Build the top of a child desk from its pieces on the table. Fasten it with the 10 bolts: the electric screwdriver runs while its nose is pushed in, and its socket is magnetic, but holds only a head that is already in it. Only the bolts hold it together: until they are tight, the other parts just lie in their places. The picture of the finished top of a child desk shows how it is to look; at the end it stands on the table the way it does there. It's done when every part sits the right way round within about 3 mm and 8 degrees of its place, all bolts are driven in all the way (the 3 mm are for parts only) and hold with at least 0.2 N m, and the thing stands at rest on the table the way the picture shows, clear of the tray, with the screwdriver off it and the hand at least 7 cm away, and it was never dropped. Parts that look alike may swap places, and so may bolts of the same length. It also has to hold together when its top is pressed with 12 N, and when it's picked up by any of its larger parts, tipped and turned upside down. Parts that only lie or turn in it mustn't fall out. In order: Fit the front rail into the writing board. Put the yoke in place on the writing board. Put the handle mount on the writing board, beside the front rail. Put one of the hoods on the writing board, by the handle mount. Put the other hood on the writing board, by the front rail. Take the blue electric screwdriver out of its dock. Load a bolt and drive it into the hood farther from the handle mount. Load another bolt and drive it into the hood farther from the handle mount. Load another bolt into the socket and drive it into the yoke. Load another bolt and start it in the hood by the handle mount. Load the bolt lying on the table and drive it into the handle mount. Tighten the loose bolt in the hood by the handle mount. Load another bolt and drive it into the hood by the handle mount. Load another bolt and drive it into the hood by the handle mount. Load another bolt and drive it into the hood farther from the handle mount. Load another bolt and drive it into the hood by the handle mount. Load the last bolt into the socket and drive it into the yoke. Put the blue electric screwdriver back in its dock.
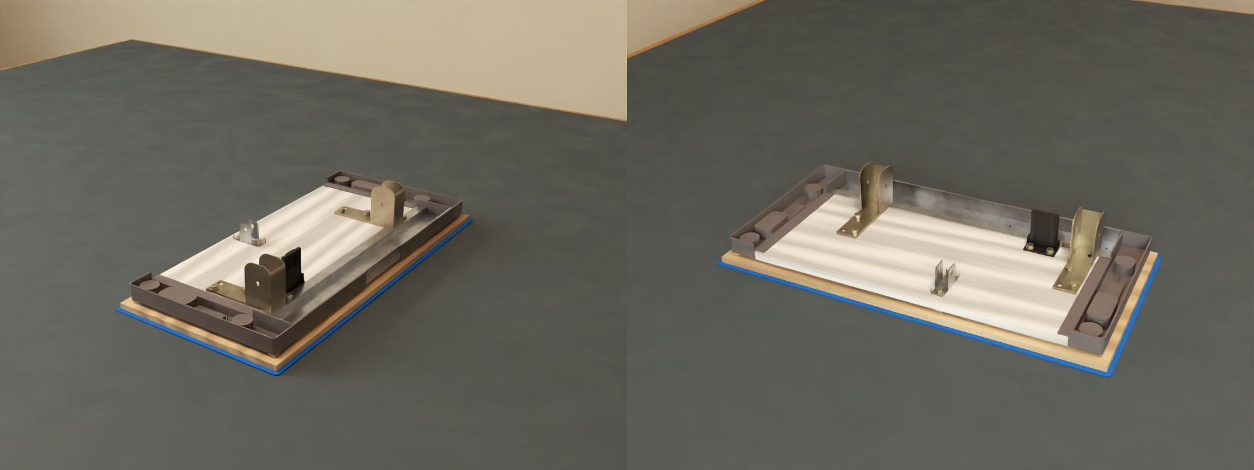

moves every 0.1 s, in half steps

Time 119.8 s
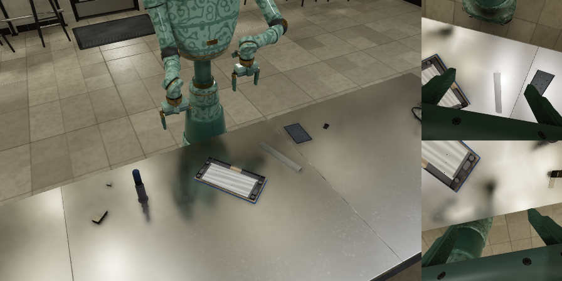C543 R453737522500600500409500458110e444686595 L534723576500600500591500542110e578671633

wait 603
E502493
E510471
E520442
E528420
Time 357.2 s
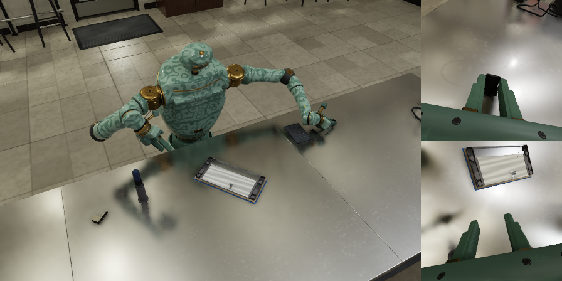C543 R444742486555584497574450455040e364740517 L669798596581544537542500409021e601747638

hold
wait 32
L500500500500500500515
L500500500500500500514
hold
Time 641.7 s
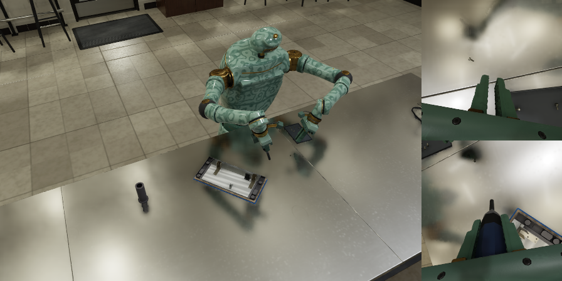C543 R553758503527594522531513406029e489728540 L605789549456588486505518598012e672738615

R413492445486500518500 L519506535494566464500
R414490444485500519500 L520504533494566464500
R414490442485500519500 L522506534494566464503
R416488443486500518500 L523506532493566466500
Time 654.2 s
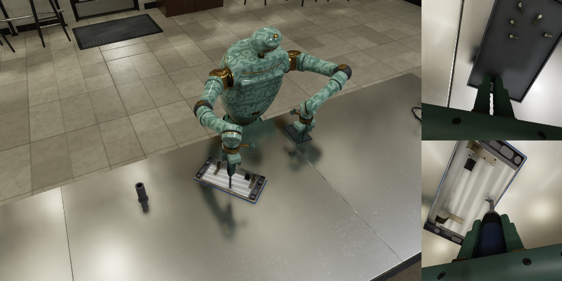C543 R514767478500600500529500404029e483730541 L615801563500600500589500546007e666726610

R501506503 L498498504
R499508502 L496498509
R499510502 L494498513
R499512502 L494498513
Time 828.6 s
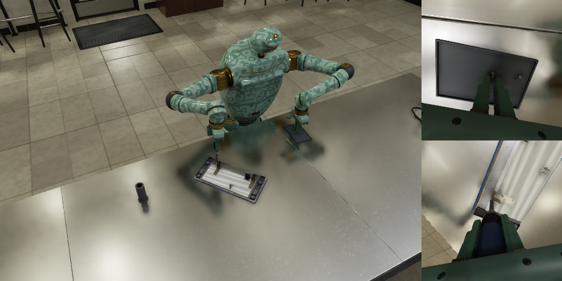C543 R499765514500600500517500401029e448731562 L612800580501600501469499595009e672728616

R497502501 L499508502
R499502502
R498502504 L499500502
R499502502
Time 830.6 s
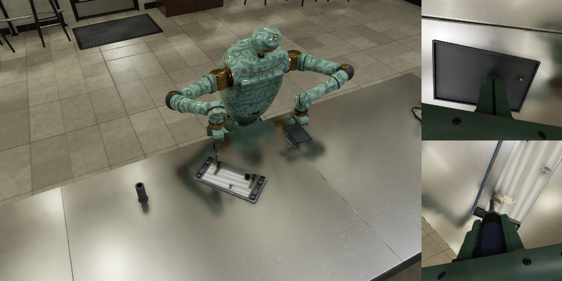C543 R499766514500600499517499401029e447731562 L612802580501600501469499595002e672728616

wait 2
L500496500
R501498503 L501492498
L500484496499498502500
L498476495498498504500
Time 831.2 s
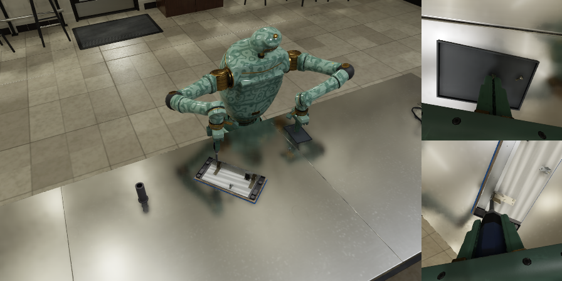C543 R499766515500600500517500401029e447731562 L612800579500600501469499595002e672728616

R501498503 L493472481494496508500
L485472460490490517500
R502498501 L477480439485486528500
R500500500 L473488424480482535500
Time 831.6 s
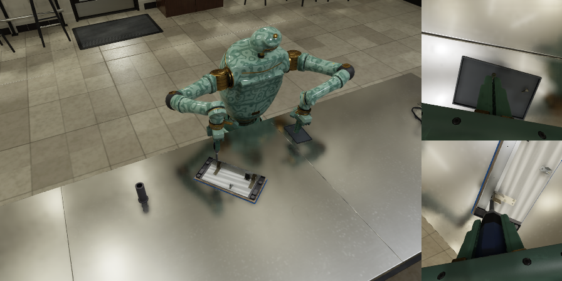C543 R499766515499600500517500401029e447731562 L609795571488599494463501593002e673729617

L470492412477478540500
R497502501 L469492407476476544500
L469492407474478543500
L469490409475478541500
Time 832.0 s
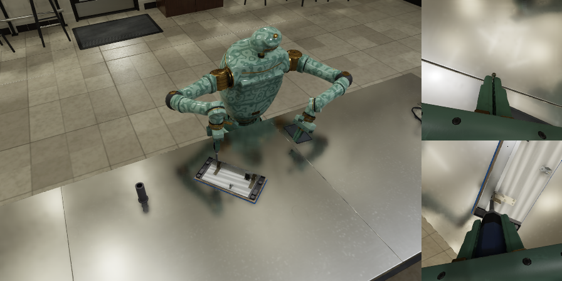C543 R499766515500600500517500401029e447731562 L602793549459586471446502584002e674742618

L471488419477480536500
L475486434482484529500
L482486457487488520500
L491490476492494512500
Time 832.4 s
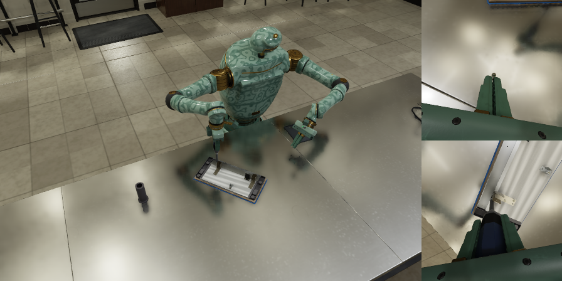C543 R499767515500600500517500401029e447731562 L597791536447573457437499577002e672751616

L496494489496498505500
L497498497
hold
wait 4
R498500499
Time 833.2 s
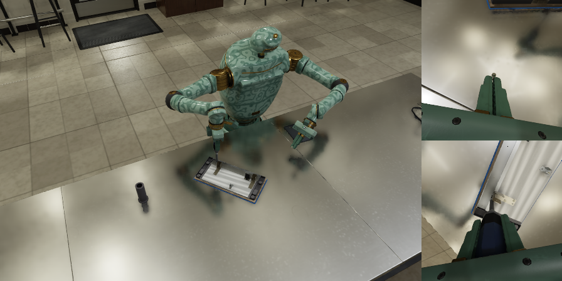C543 R499766515500600500517500401029e447731562 L597790535447572456436500577002e671752616

R500498500
R500498500
R500498500
R499496497
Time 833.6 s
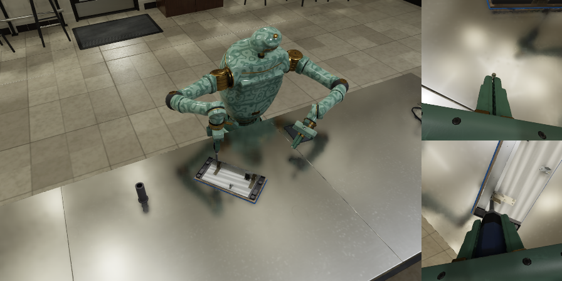C543 R499766514500600500517500401029e447731562 L597790535447572456436500577002e671752616

R499498497
hold
R500500504
R500502504
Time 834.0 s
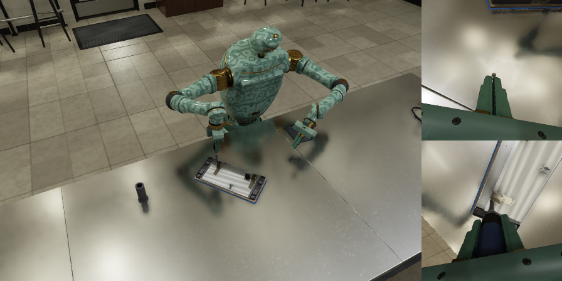C543 R499766514500600499517500401029e447731562 L597790535447572456436500577002e671752616

hold
hold
hold
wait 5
R499498502
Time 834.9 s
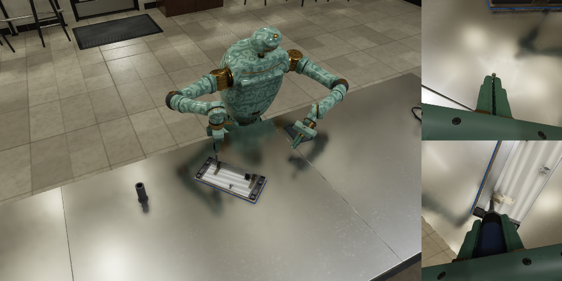C543 R499766514499600499517499401029e447731562 L597790535447572456436500577002e671752616

R499492502
R499482502
R499474502
R499474502
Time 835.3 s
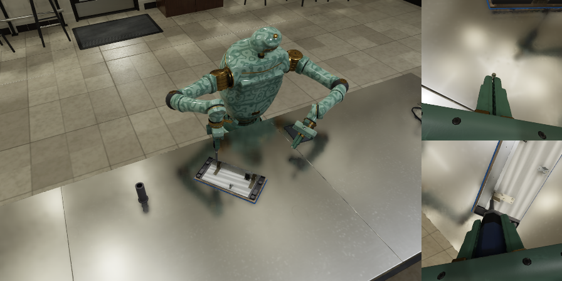C543 R498763514500600500517500401029e448730562 L597790535447572456436500577002e671752616

R501480503
hold
R500496500
hold
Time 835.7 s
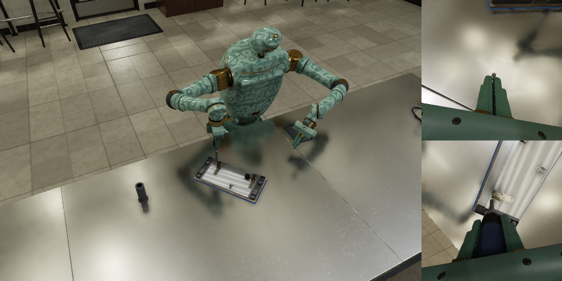C543 R498762514500600500517500401029e448729562 L597790535447572456436500577002e671752616

hold
hold
hold
hold
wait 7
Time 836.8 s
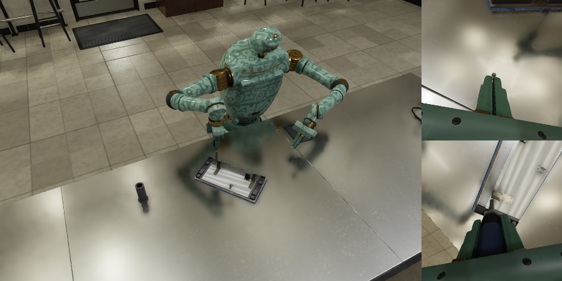C543 R498762514500600500517500401029e448729562 L597790535447572456436500577002e671752616

hold
hold
hold
hold
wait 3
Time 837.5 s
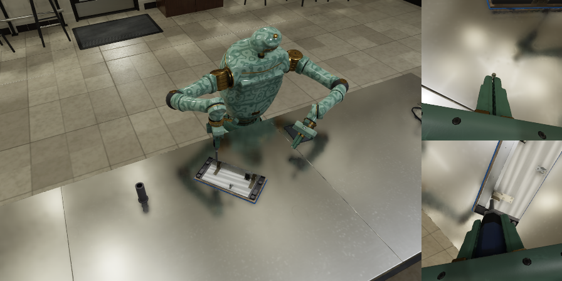C543 R498762514500600500517500401029e448729562 L597790535447572456436500577002e671752616

R501500503
R501508503
R499514502
R501514503
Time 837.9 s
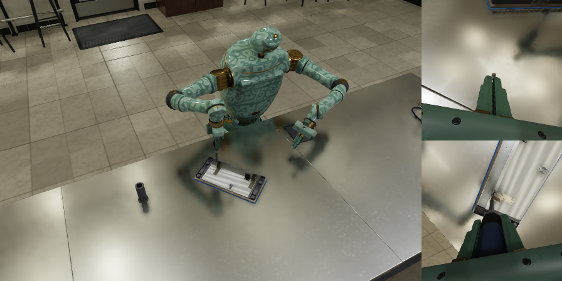C543 R499764514500600500517500401029e448730562 L597790535447572456436500577002e671752616

R501512503
R499506502
R499502502
R499502502
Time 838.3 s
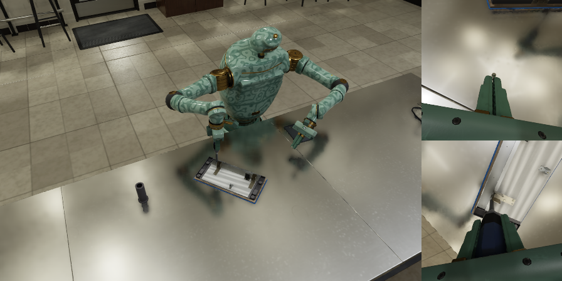C543 R499766514500600500517500401029e447731562 L597790535447572456436500577002e671752616

R499504502
hold
R499500502
hold
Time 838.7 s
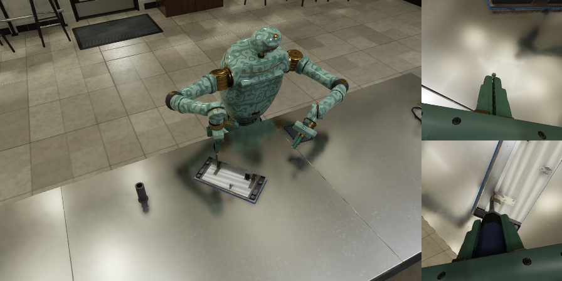C543 R499767514500600500517500401029e447731562 L597790535447572456436500577002e671752616

hold
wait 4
R499500502
R499504502
R499506502
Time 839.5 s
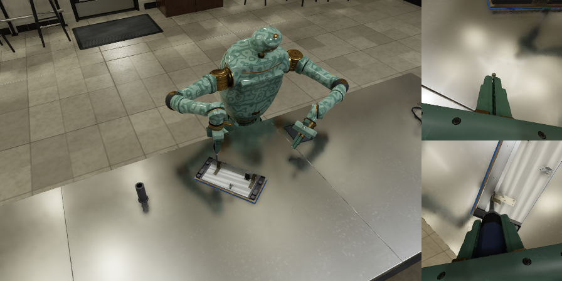C543 R499768514500600500517500401029e447732562 L597790535447572456436500577002e671752616

R499506502
R499510502
hold
R499508502
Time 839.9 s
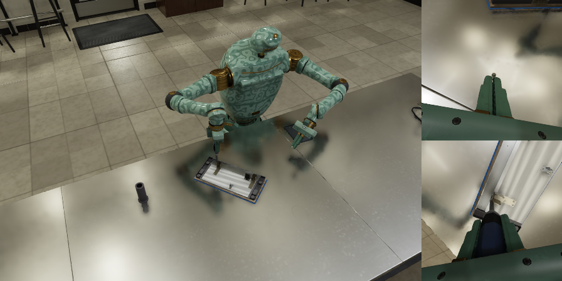C543 R499768515500600499517499401029e447732563 L597790536447572456436500577002e671752616

hold
R500506500
hold
hold
